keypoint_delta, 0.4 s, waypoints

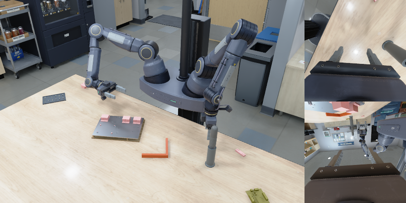R -205 841 1383, 80 0 -60, 60 0 80, 79. L 271 927 1130, 0 100 1, -7 1 -100, 75. Base. Camera 1007, -1 54 84, 100 2 0

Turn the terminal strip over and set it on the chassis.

R500500500 L603499456543500500456500495 B500500500
